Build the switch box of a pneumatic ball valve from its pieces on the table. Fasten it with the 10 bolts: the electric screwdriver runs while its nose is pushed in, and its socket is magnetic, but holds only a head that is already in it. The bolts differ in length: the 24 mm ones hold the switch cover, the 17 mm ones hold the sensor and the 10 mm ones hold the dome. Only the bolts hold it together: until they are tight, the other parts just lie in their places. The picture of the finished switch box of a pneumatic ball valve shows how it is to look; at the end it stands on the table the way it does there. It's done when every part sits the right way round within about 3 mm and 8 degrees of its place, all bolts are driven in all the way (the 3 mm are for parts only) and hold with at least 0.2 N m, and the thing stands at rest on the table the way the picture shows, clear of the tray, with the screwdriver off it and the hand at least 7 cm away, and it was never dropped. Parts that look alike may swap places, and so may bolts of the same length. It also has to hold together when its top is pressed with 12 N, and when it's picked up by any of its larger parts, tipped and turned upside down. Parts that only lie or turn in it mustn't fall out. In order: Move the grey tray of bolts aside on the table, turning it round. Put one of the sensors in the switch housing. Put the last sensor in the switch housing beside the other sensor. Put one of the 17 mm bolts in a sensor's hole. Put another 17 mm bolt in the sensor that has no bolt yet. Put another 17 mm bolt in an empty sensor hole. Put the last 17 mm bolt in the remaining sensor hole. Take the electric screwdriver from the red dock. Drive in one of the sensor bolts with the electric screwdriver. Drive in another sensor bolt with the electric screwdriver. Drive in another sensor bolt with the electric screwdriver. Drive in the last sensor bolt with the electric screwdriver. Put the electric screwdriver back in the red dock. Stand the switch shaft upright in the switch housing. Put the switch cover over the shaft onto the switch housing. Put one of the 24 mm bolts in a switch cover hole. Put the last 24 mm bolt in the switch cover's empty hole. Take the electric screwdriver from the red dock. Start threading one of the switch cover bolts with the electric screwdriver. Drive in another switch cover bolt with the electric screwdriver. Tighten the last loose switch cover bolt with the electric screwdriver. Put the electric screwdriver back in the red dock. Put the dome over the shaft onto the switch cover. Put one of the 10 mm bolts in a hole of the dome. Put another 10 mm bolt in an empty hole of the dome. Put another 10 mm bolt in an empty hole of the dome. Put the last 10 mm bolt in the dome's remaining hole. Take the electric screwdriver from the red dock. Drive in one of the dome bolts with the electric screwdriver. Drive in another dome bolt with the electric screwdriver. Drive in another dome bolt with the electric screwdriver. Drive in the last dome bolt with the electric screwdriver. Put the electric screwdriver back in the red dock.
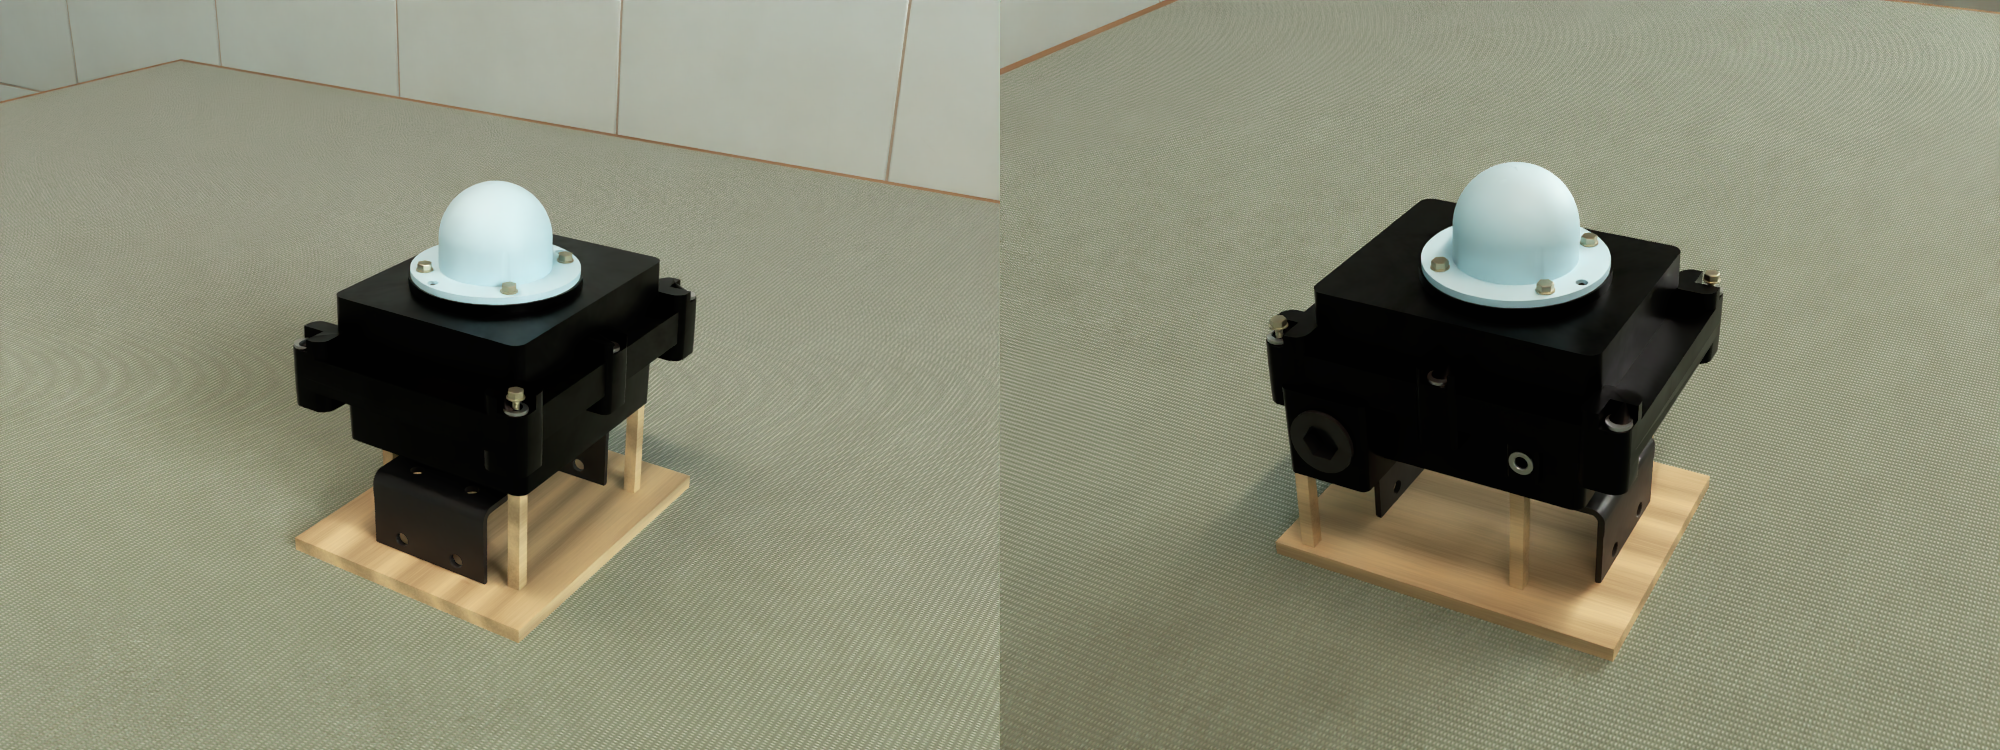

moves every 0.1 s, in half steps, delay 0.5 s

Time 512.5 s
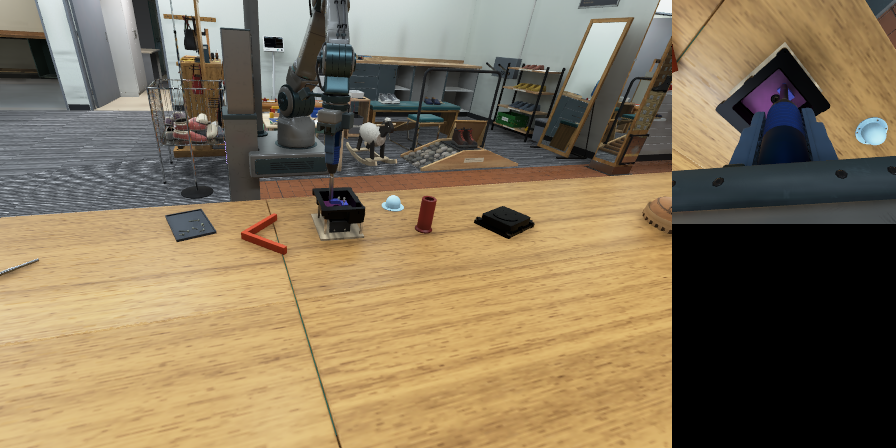C528 R502567470502600502534498594033e494471547

R524474487
R524484489
R518490490
R510494496
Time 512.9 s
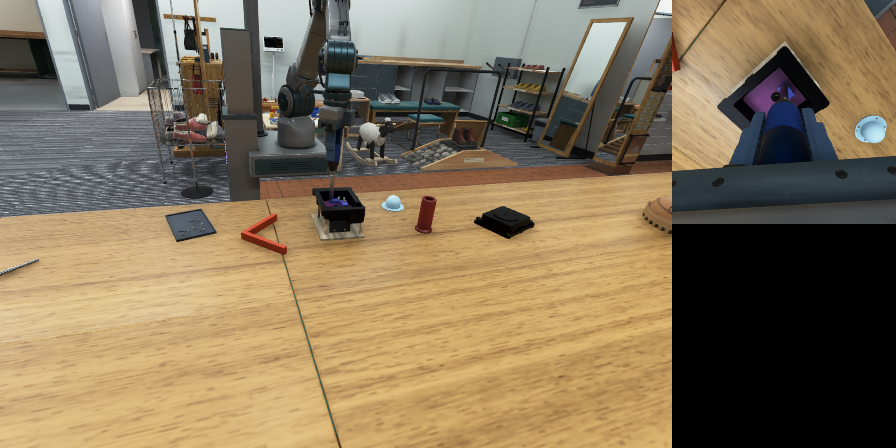C528 R503564469501600502534498594033e494471548

R504496498
hold
hold
R500500500
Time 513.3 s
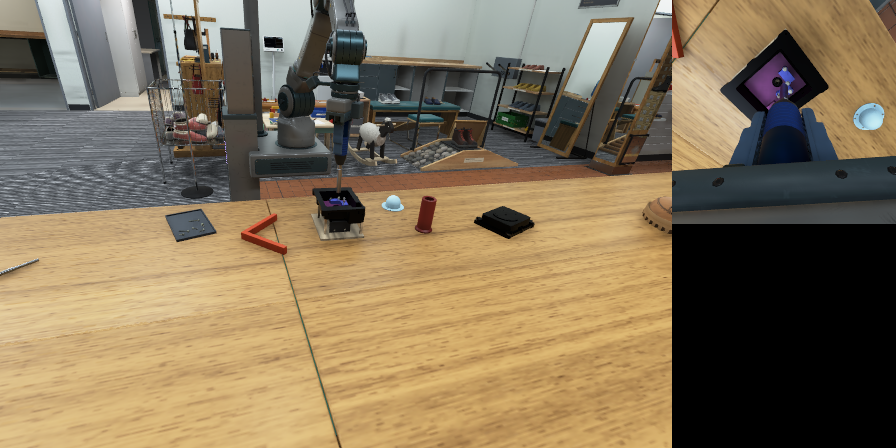C528 R507561467501600502534498594033e496472547

hold
hold
hold
hold
hold
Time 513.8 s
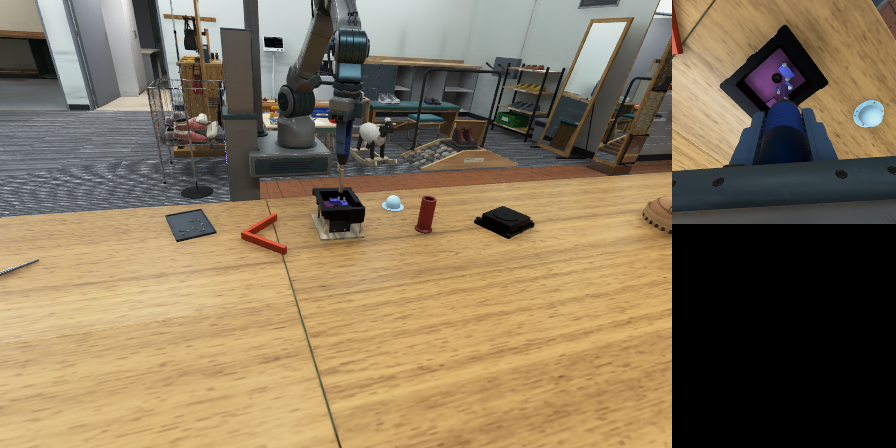C528 R508560466501600502534498594033e496472547

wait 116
R500498502
R498502504
R498504506
R496506508
R496506508
R496508508
R498508504
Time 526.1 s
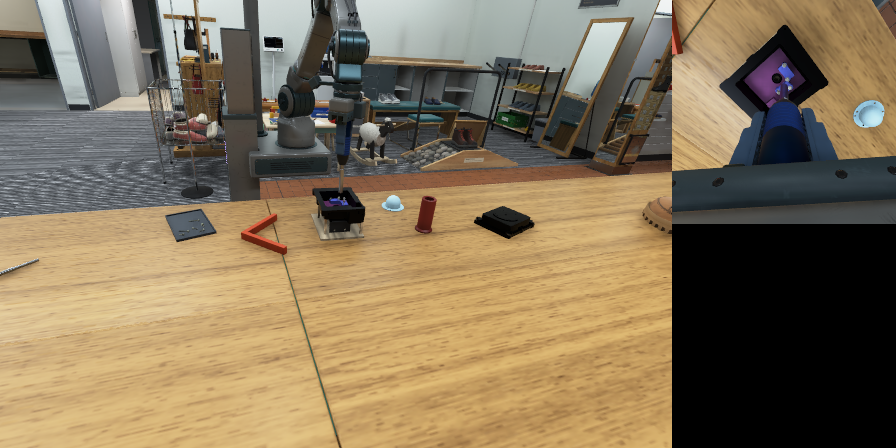C528 R508561467501600502534498594033e496472547

R500508502
R500508502
R500506502
R500504502
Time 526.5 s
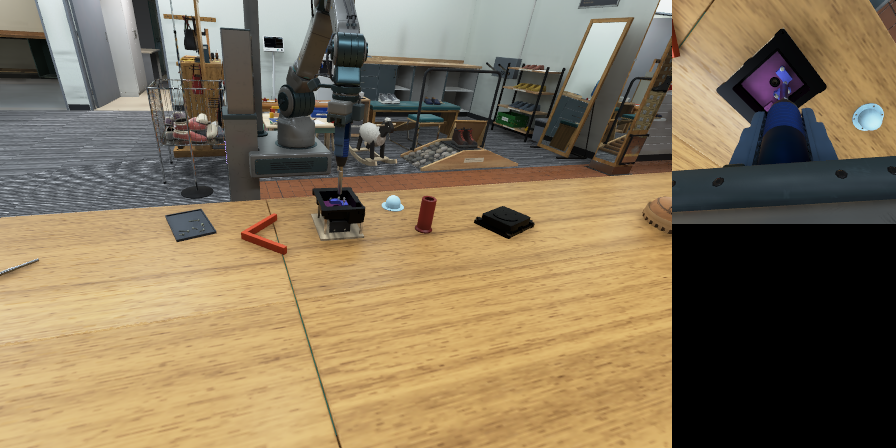C528 R507563468501600502535498594033e496471547

R500504500
R500504500
R500504500
R500502500
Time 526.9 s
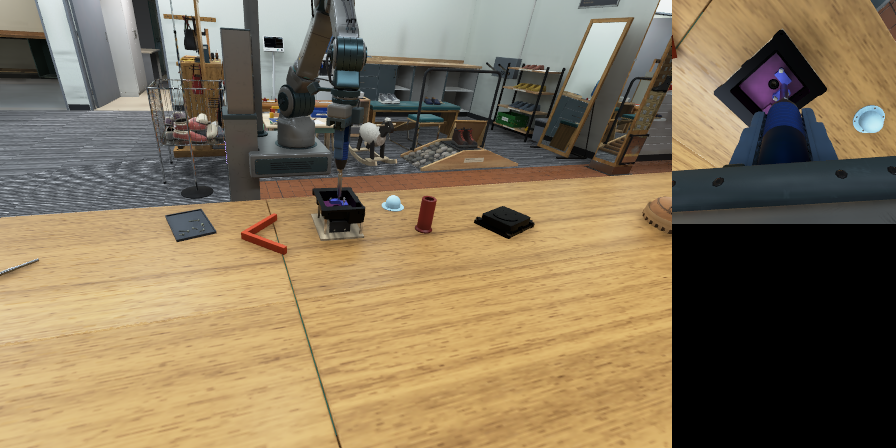C528 R507565468501600502534498594033e496472547

R500504500
R500506500
hold
hold
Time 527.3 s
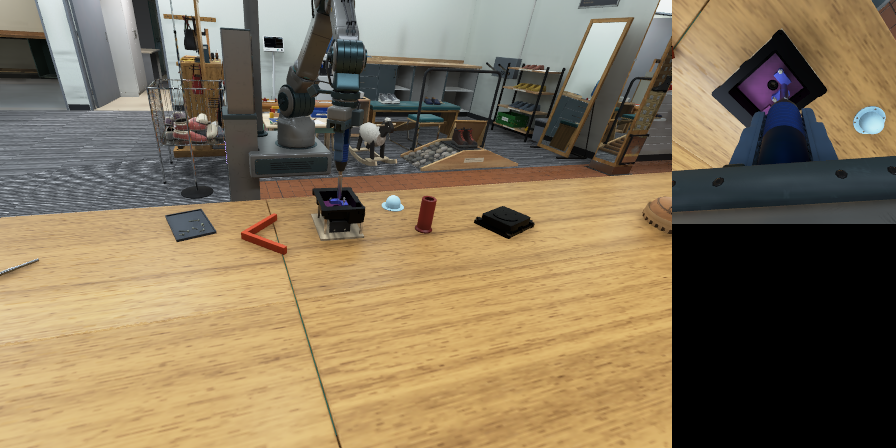C528 R507565469502600502534498594033e496472547

hold
hold
hold
R500502500
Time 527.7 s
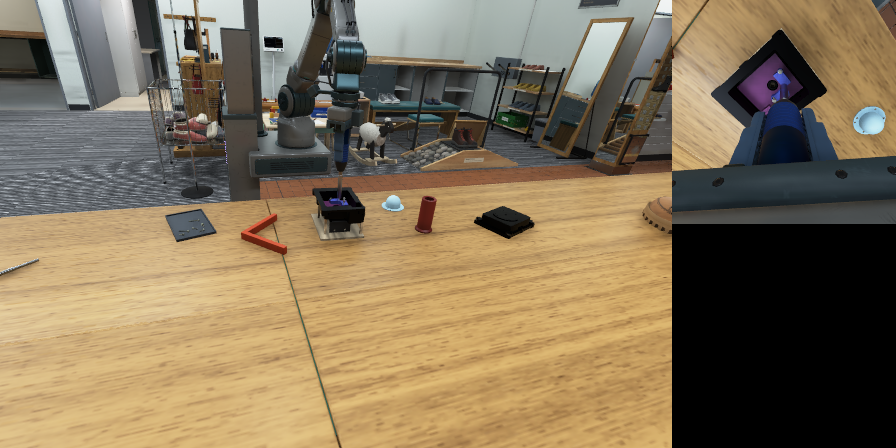C528 R507566469502600502534498594033e496472547

R500500500
hold
R500500500
hold
R500502500
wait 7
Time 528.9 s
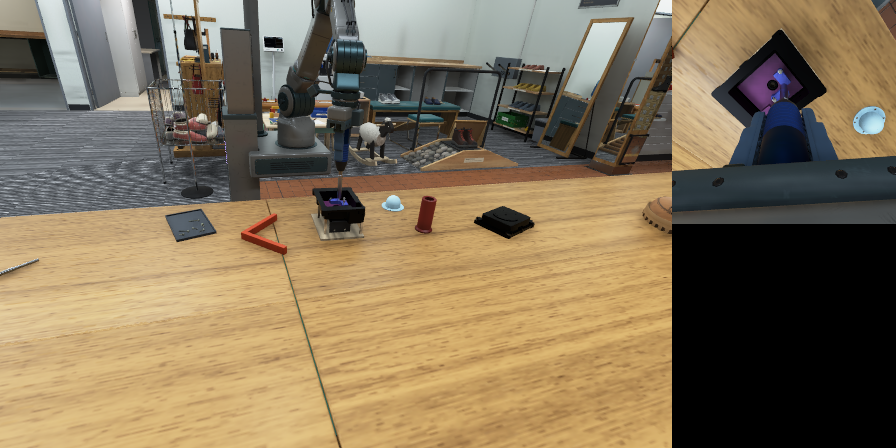C528 R507565469502600502534498594033e496472547

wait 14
R500504500
R500506500
hold
R500506500
hold
R500506500
R500506500
hold
